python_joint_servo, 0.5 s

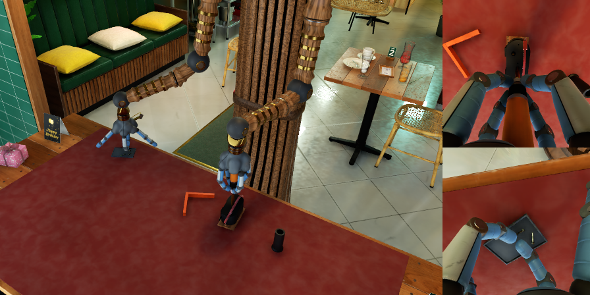R joints 52 3 -9 69 0 -72 -80, 401 -544 23, 0 0 -100, 80 60 0, 5, tips 0 -13 163, 145 0 159, 0 12 163, -146 0 157. L joints 5 -1 -15 96 0 -94 -24, 522 154 187, 1 0 -100, -82 57 -1, 24, tips 0 25 178, 21 1 177, 0 -19 178, -22 -2 177. Torso joints 703. Base. Camera 1623 719 1267, -70 -40 -58, -52 85 4
right.servo_j([0.900, 0.044, -0.151, 1.208, 0.006, -1.250, -1.393])
right.gripper.move(0.005)
right.move_thumb(0.000, -0.013, 0.163)
right.move_index(0.145, 0.000, 0.159)
right.move_middle(0.000, 0.012, 0.163)
right.move_ring(-0.146, 0.000, 0.157)
left.servo_j([0.081, -0.022, -0.267, 1.683, -0.006, -1.649, -0.416])
left.gripper.move(0.024)
left.move_thumb(0.000, 0.025, 0.178)
left.move_index(0.021, 0.001, 0.177)
left.move_middle(0.000, -0.019, 0.178)
left.move_ring(-0.022, -0.002, 0.177)
torso.move(0.703)
base.move(0.000, 0.000, 0.000)

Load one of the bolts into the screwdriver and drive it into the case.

right.servo_j([0.899, 0.044, -0.152, 1.210, 0.006, -1.253, -1.392])
right.move_index(0.146, 0.000, 0.158)
left.servo_j([0.083, -0.028, -0.265, 1.662, -0.001, -1.620, -0.421])
left.gripper.move(0.010)
left.move_thumb(0.000, -0.001, 0.163)
left.move_index(-0.012, 0.000, 0.154)
left.move_middle(0.000, 0.016, 0.154)
left.move_ring(0.012, 0.000, 0.154)
torso.move(0.702)
